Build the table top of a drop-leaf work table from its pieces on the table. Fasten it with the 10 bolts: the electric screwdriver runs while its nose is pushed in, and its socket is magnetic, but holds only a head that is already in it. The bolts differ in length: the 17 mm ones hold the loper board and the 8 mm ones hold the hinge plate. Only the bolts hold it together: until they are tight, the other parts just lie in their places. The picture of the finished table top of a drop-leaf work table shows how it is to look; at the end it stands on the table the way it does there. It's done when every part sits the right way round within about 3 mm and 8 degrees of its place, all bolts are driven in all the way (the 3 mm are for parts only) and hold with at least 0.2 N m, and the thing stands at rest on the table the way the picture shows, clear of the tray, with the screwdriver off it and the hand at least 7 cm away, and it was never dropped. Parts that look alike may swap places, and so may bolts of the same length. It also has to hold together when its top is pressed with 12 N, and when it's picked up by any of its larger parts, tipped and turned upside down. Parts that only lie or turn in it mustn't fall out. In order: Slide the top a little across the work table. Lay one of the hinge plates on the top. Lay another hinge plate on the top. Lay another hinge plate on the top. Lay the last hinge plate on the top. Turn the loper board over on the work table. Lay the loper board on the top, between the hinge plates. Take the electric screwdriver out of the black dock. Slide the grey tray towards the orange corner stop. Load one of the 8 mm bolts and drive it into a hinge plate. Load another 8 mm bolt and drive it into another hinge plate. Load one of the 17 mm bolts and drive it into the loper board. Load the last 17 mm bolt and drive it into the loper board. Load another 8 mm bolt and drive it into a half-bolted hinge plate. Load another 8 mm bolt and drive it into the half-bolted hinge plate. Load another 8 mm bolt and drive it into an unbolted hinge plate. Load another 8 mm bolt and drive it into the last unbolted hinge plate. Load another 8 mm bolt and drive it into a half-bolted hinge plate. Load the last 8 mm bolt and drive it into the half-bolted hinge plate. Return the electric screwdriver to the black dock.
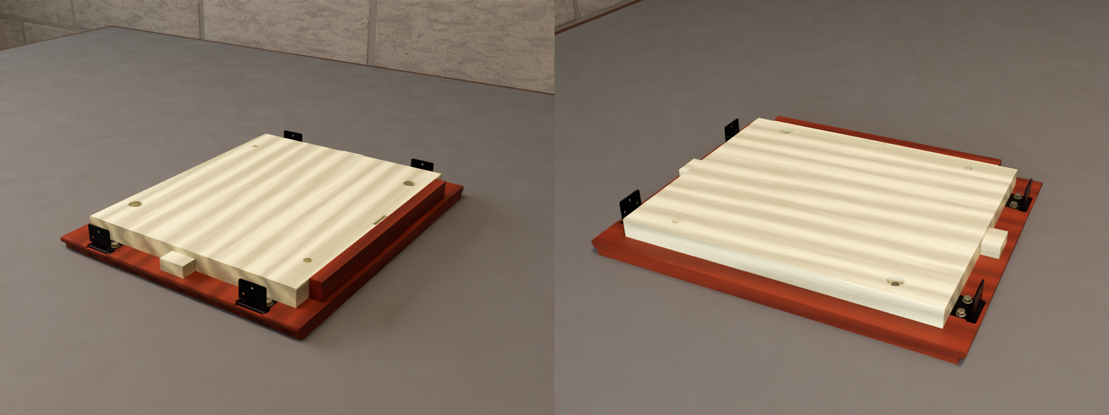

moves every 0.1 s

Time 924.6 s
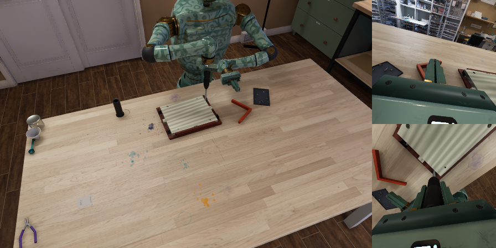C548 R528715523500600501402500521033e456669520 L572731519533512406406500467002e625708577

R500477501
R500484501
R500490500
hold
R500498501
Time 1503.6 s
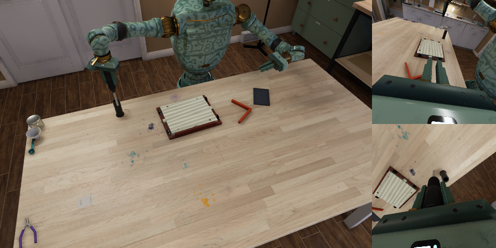C548 R411684480501600501402501520033e412655548 L599702530409525468467500594011e647716613

hold
hold
B497500500
B486499500
B471498500
B459497500
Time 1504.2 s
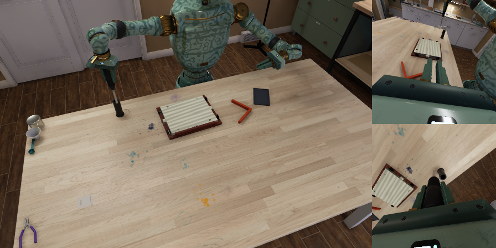C548 R408684487501600501402500520033e410654554 L596703537409525468467500594011e645716619

B455496499
B460497500
B474498500
R502499498500500500500
hold
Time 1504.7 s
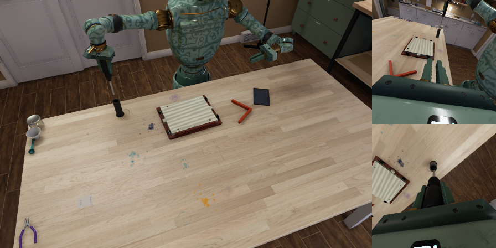C548 R402684501501600500402501521033e403655569 L590702550409525468467500594011e638716634

hold
hold
hold
hold
hold
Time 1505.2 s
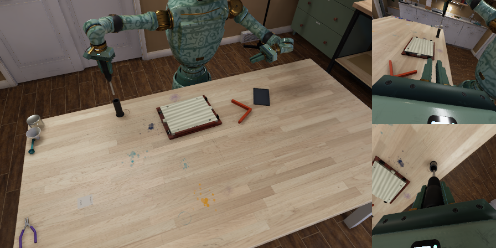C548 R402684501501600500402501521033e403655569 L590702550409525468467500594011e638716634

hold
hold
hold
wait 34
R500500501
R501503500
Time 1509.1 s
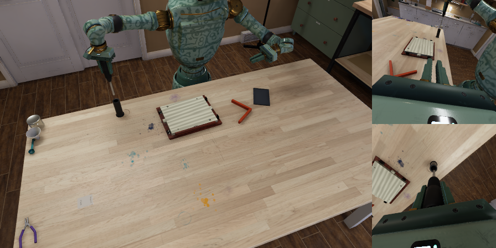C548 R402685501501600500402501521033e403655569 L590702550409525468467500594011e638716634

R501508500
R501512500
R501512500
R501511500
R501510500
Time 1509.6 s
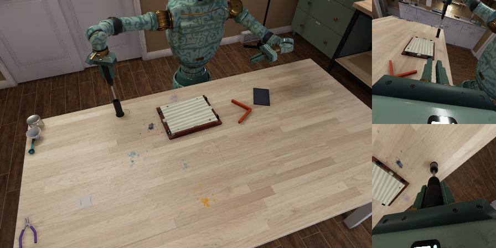C548 R403691500501600500402501521033e402658569 L590702550409525468467500594011e638716634

R500510500
R500509501
R500510501
R500513501
R500517501
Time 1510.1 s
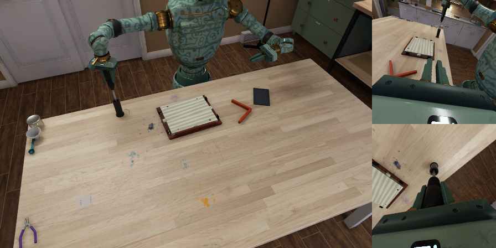C548 R403698500501600500402501521033e400662570 L590702550409525468467500594011e638716634

R500523501
R500528501
R500529501
R500527501
R499521502
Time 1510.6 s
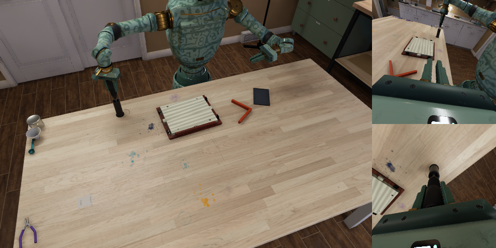C548 R402714500501600501402501521033e398668572 L590702550409525468467500594011e638716634

R500513501
R500507501
R500506501
R500506501
R500506500
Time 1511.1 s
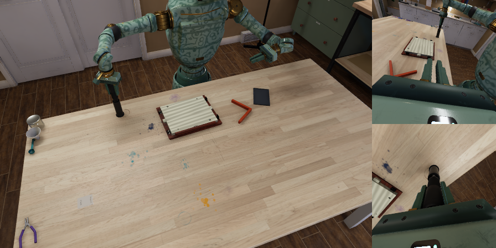C548 R403719500501600500402501521033e397670573 L590702550409525468467500594011e638716634

R500504500
R500503501
hold
R500500501
hold
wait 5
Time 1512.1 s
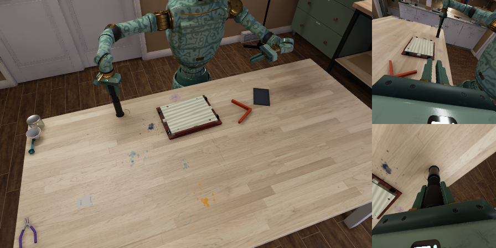C548 R403720500501600500402501521033e397670573 L590702550409525468467500594011e638716634

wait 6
R500499501
R500499501500500500529
hold
hold
hold
hold
R500497500
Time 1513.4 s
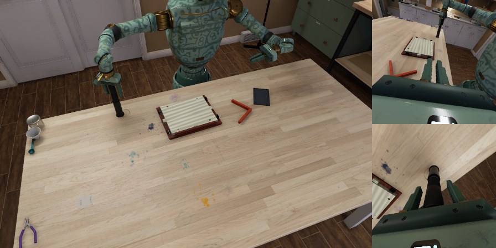C548 R403720500501600500402501521062e397670573 L590702550409525468467500594011e638716634

R500492500
R500482501
R500473501
R500466500
R500464500
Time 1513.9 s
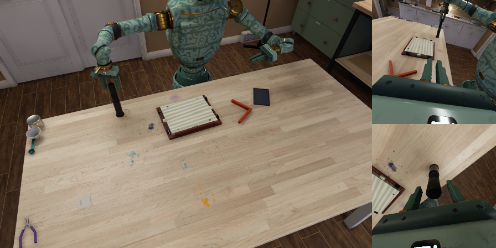C548 R403707500501600500402501521062e398667572 L590702550409525468467500594011e638716634

R500464500
R500465501
R500472501
R500480500
R500489500
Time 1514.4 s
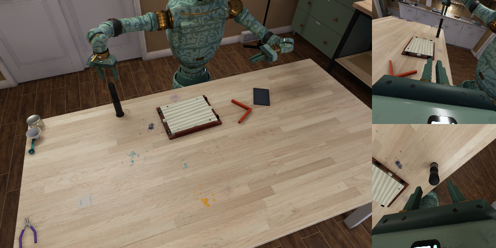C548 R403693500501600500402501521062e401661570 L590702550409525468467500594011e638716634

hold
hold
hold
hold
hold
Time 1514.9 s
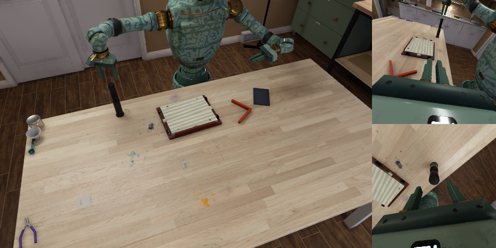C548 R403693500501600500402501521062e401660570 L590702550409525468467500594011e638716634

hold
hold
hold
hold
hold
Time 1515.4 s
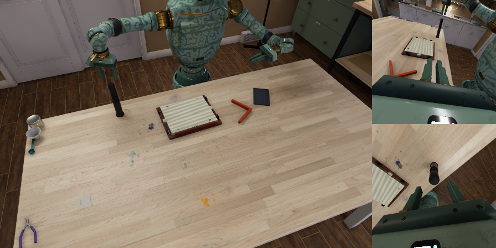C548 R403693500501600500402501521062e401660570 L590702550409525468467500594011e638716634

done
